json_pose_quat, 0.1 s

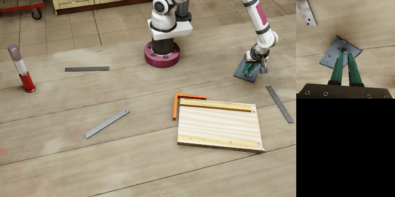R 233 326 795, -32 9 -94, -27 -96 0, 12. Camera 1045 -352 1668, -65 18 -74, 26 97 0
{"arm": {"position": [0.233, 0.326, 0.795], "rotation": [0.023, -0.976, 0.133, 0.169], "gripper": 0.012}}

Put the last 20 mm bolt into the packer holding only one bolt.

{"arm": {"position": [0.233, 0.326, 0.781]}}
